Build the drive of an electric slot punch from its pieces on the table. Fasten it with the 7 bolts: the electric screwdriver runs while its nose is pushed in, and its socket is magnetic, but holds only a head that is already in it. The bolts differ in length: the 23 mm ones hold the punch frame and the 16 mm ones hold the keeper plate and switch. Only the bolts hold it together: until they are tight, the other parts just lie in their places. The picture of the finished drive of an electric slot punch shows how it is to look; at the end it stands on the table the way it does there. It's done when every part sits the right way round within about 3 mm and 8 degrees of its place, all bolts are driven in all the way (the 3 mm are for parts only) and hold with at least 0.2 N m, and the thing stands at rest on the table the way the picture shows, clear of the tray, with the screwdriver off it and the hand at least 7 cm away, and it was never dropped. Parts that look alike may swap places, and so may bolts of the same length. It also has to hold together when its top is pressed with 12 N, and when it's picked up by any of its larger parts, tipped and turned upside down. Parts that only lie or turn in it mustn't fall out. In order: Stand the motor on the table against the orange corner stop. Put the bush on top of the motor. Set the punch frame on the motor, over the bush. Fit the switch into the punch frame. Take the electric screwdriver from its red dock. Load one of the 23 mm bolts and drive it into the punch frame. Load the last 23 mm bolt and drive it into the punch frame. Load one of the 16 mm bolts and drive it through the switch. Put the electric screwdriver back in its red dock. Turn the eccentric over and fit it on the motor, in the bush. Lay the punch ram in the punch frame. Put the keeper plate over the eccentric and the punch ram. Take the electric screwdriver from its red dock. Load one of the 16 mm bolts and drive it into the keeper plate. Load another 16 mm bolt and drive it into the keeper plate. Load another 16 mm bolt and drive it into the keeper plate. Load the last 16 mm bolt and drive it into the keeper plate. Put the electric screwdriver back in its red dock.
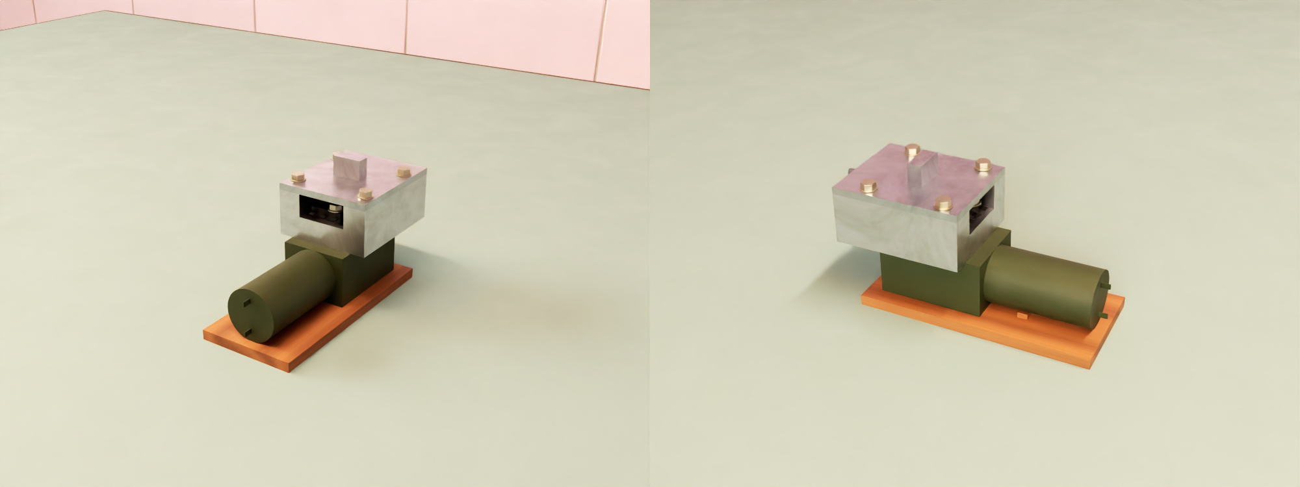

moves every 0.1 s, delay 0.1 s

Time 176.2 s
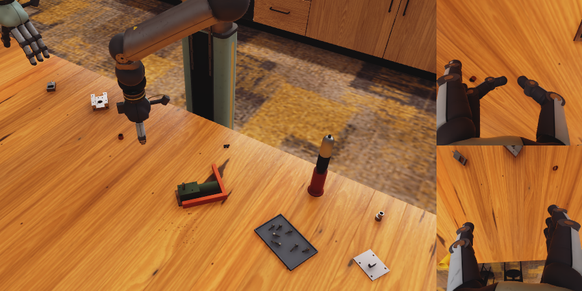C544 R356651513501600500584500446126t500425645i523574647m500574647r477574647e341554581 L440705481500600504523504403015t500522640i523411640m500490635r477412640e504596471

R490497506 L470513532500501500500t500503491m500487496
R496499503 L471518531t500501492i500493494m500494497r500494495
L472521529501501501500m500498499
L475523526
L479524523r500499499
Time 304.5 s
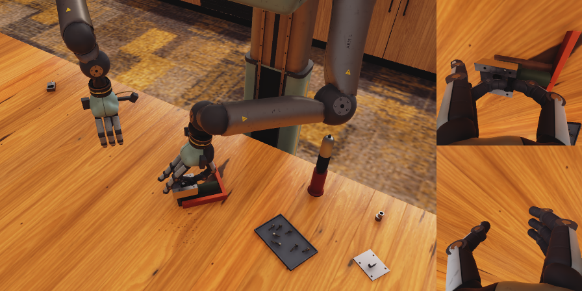C544 R422699474500600499527499404069t500456645i523542647m500542647r477542647e397590533 L483715440482598495594519530007t500514629i523416643m500489630r477421645e571645439

L501502501
L501501500
L501502500
hold
L501499500
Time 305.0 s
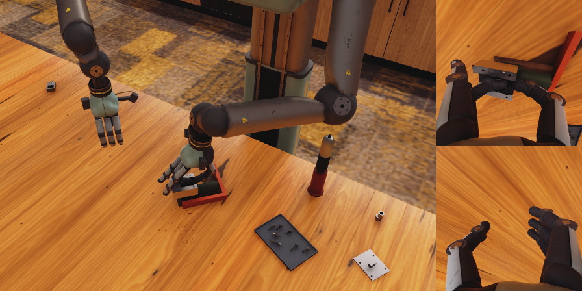C544 R422698474500600499527499404069t500456645i523542647m500542647r477542647e397589533 L483717441482598495594519530007t500514629i523416643m500489630r477421645e571645439

L501499500
hold
hold
hold
hold
hold
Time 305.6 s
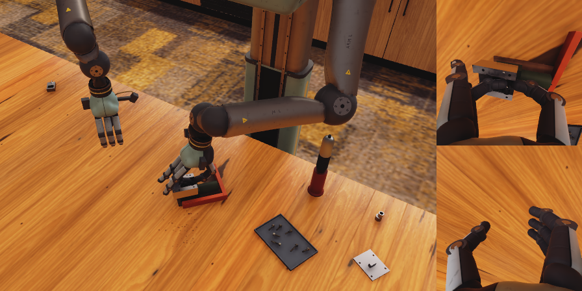C544 R422699474500600499527499404069t500456645i523542647m500542647r477542647e397590533 L483717440482598495594519530007t500514629i523416643m500489630r477421645e571645439

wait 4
Lt500497498i500497499m500505498
Lt500501500i500499500m500501500
Lm500499500
Li500502501
Lt500502500i500501500m500498500
Lm500497500r500498499
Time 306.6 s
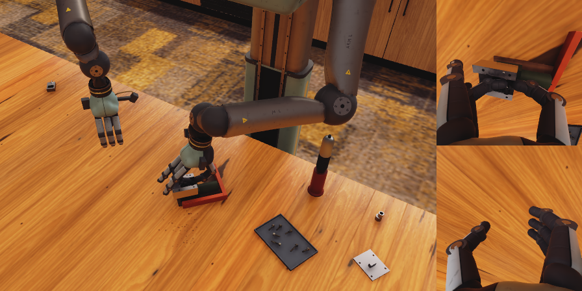C544 R422699474500600499527499404069t500456645i523542647m500542647r477542647e397590533 L483717440482598495594519530009t500515629i523417643m500488630r477421645e571645439

Lt500506500i500497498m500494500r500494497
Lt500507500i500490494m500493500r500486492
Li500487491m500493501r500483489
Lt500505500i500486490m500494501r500484489
L502499500i500491492r500488491
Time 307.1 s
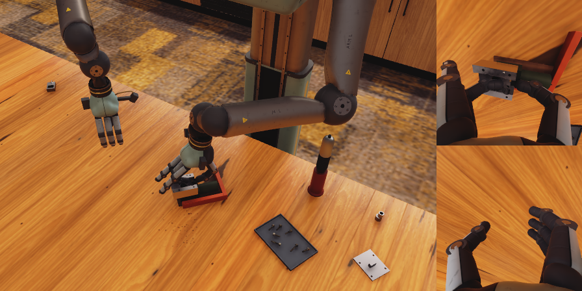C544 R422699474500600499527499404069t500456645i523542647m500542647r477542647e397590533 L483717441482598495594519530021t500521628i523406637m500482630r477406636e571645439

L501497500t500502501i500492493
L501493500t500502501i500496497m500496502r500496497
L500489501i500495495r500498498
L500488501i500496496m500500501
L501487500i500497497m500502499e492495494
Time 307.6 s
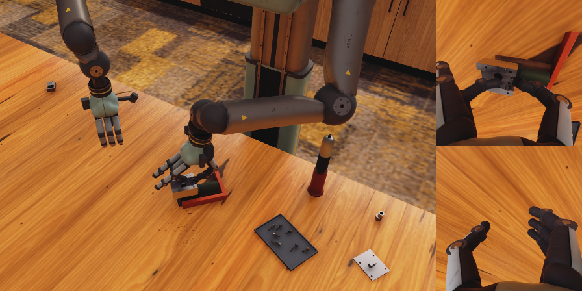C544 R422699474500600499527499404069t500456645i523542647m500542647r477542647e397590533 L483713441482598495594519530028t500524629i523400631m500478632r477399631e570645439

L501489500i500498498r500497497
L502492500t500499500e495493492
L502495501m500501500
Lt500498500
hold
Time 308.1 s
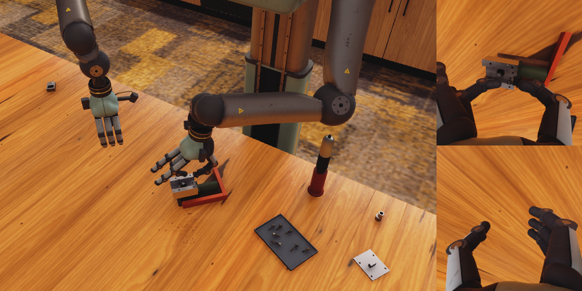C544 R422699474500600499527499404069t500456645i523542647m500542647r477542647e397590533 L483709441482598495594519530025t500523629i523398629m500480631r477400631e569642436

Lt500498500
hold
Lt500498499
hold
hold
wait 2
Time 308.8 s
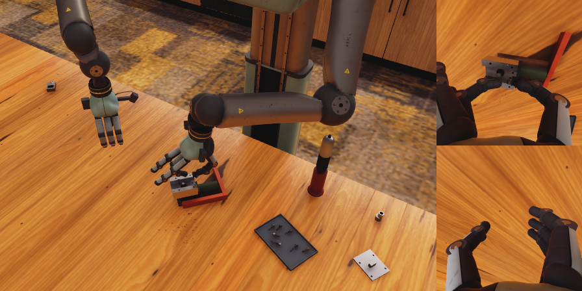C544 R422699474500600499527499404069t500456645i523542647m500542647r477542647e397590533 L483709441482598495594519530023t500521629i523398629m500480631r477400631e569642436

hold
hold
hold
Lt500501500
hold
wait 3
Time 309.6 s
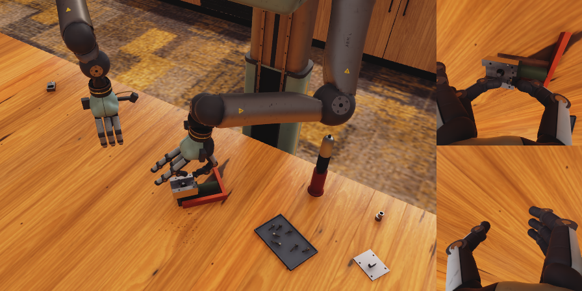C544 R422699474500600499527499404069t500456645i523542647m500542647r477542647e397590533 L483709441482598495594519530024t500522629i523398629m500480631r477400631e569642436

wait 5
Lt500500501
hold
hold
hold
hold
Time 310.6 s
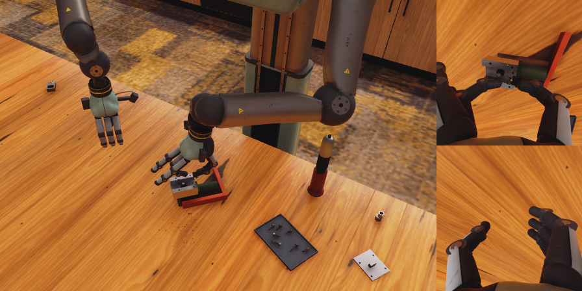C544 R422699474500600499527499404069t500456645i523542647m500542647r477542647e397590533 L483709441482598495594519530024t500522630i523398629m500480631r477400631e569642436

hold
Lt500499499
hold
hold
hold
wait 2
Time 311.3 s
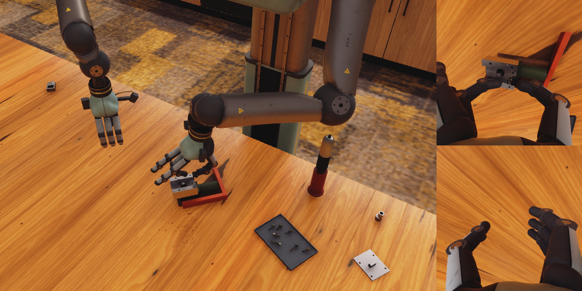C544 R422699474500600499527499404069t500456645i523542647m500542647r477542647e397590533 L483709441482598495594519530023t500521629i523398629m500480631r477399631e569642436

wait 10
Lt500501500
hold
hold
hold
hold
hold
Lt500499500
hold
hold
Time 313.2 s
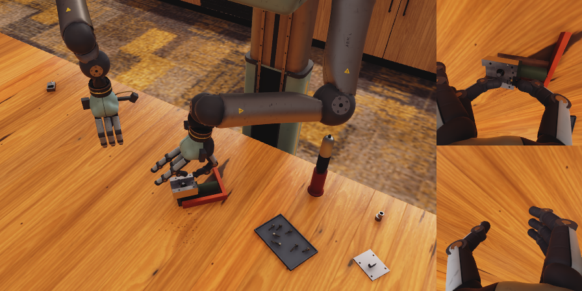C544 R422699474500600499527499404069t500456645i523542647m500542647r477542647e397590533 L483709441482598495594519530024t500522629i523398629m500480631r477399631e569642436

hold
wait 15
Lt500501500
hold
hold
hold
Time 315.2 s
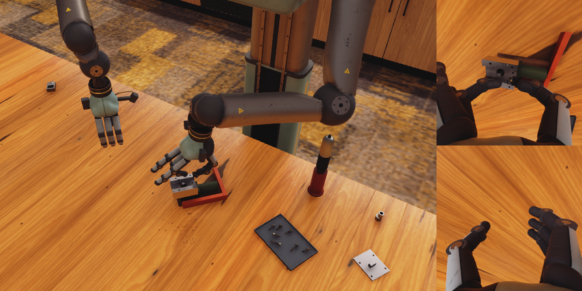C544 R422699474500600499527499404069t500456645i523542647m500542647r477542647e397590533 L483709441482598495594519530024t500522629i523398629m500480631r477399631e569642436

hold
hold
Lt500499500
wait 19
Lt500501500
hold
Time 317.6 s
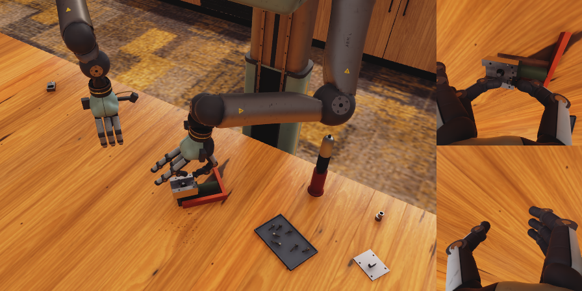C544 R422699474500600499527499404069t500456645i523542647m500542647r477542647e397590533 L483709441482598495594519530024t500521629i523398629m500480631r477399631e569642436

hold
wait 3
Lt500499500
hold
hold
hold
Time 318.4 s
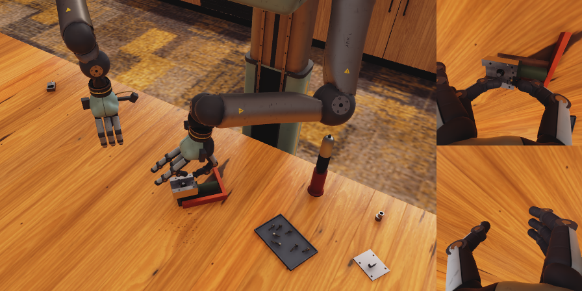C544 R422699474500600499527499404069t500456645i523542647m500542647r477542647e397590533 L483709441482598495594519530024t500522629i523398629m500480631r477399631e569642436

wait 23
Lt500501500
hold
hold
hold
hold
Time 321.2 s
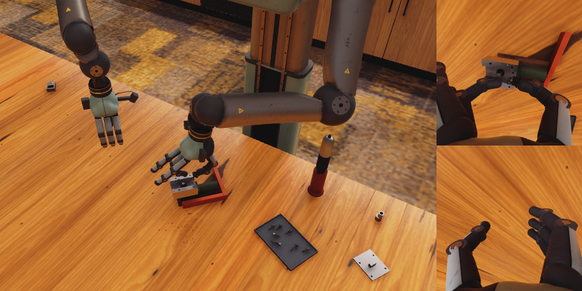C544 R422699474500600499527499404069t500456645i523542647m500542647r477542647e397590533 L483709441482598495594519530025t500522629i523398629m500480631r477399631e569642436

hold
Lt500499500
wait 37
Lt500501500
hold
hold
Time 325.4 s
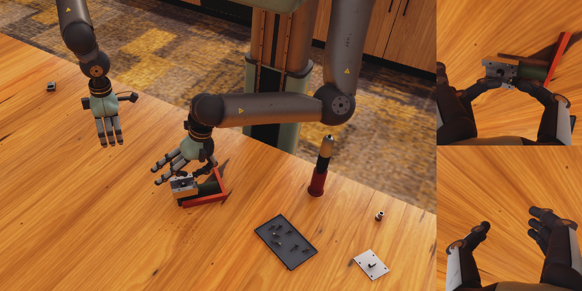C544 R422699474500600499527499404069t500456645i523542647m500542647r477542647e397590533 L483709441482598495594519530024t500522629i523398629m500480631r477399631e569642436

hold
hold
Lt500499500
hold
hold
hold
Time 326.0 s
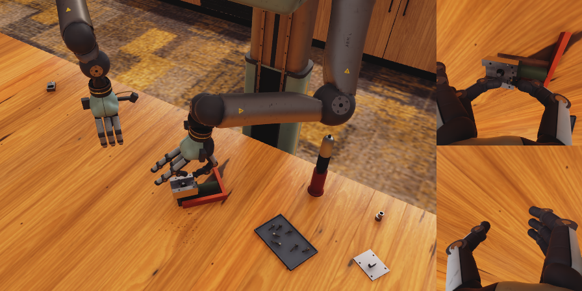C544 R422699474500600499527499404069t500456645i523542647m500542647r477542647e397590533 L483709441482598495594519530024t500522629i523398629m500480631r477399631e569642436

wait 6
Lt500500499
hold
hold
hold
hold
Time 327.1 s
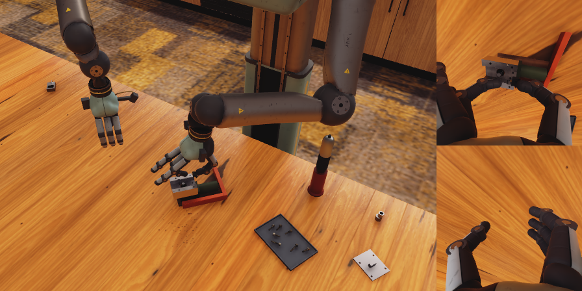C544 R422699474500600499527499404069t500456645i523542647m500542647r477542647e397590533 L483709441482598495594519530024t500521628i523398629m500480631r477399631e569642436

Lt500500501
hold
hold
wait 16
Lt500500499
hold
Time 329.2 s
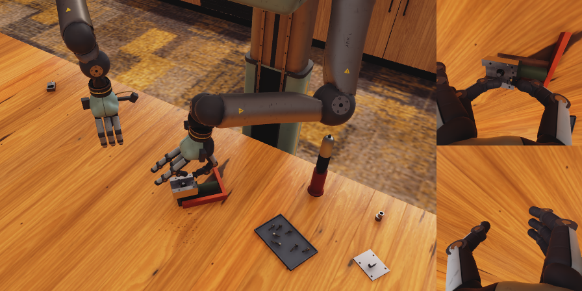C544 R422699474500600499527499404069t500456645i523542647m500542647r477542647e397590533 L483709441482598495594519530024t500522629i523398629m500480631r477399631e569642436

hold
hold
hold
hold
Lt500501501
hold
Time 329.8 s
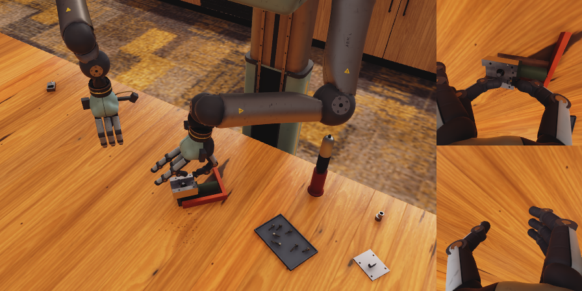C544 R422699474500600499527499404069t500456645i523542647m500542647r477542647e397590533 L483709441482598495594519530024t500522628i523398629m500480631r477399631e569642436

hold
Lt500497500m500503500r500498498
Lt500495500m500505500
Lt500495500m500505500
Lt500496500m500504500
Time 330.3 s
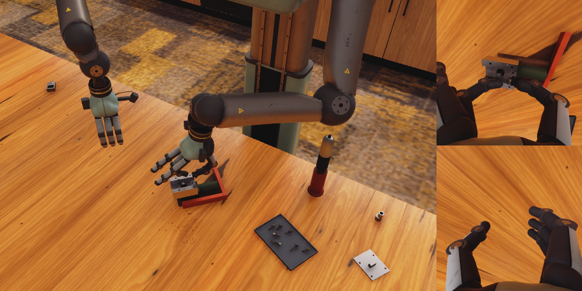C544 R422699474500600499527499404069t500456645i523542647m500542647r477542647e397590533 L483709441482598495594519530017t500519629i523398629m500484631r477400631e569642436

Lt500497500
Lt500500499i500501501m500503499r500498498
Lt500498498i500503503m500506497r500501500
Lt500495497i500506505m500509495r500504503
Li500506505m500508496r500506505
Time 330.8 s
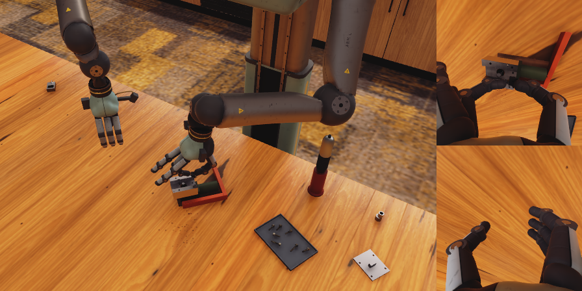C544 R422699474500600499527499404069t500456645i523542647m500542647r477542647e397590533 L483709441482598495594519530008t500516628i523400631m500490628r477404635e569642436

L501500500499499500500t500499501i500497498m500496502r500492493e499496495
L501502499499499501500m500494503r500490491
L501504498499498502500m500493503r500492493e507496493
L502505499499498503500t500500501m500497501r500496497
L502503499r500496496
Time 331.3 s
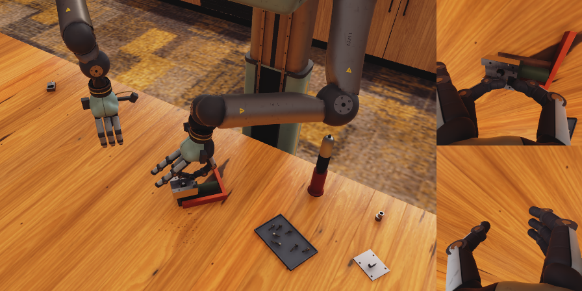C544 R422699474500600499527499404069t500456645i523542647m500542647r477542647e397590533 L483711440480598493592522532012t500515629i523398629m500486631r477400632e571641433

L502502500500499502500t500500501m500501500r500497497
L501501500500499501500
hold
hold
hold
Lt500500499
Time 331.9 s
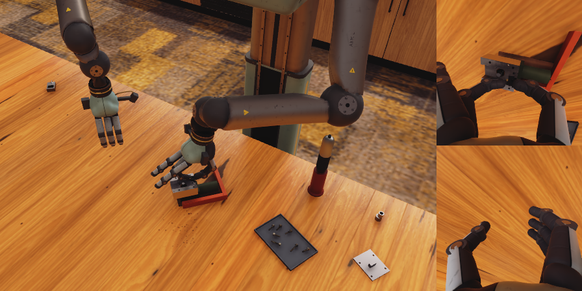C544 R422699474500600499527499404069t500456645i523542647m500542647r477542647e397590533 L483712439479597492592523533011t500515630i523397629m500486630r477397629e573641434

hold
hold
hold
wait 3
Lt500501499
hold
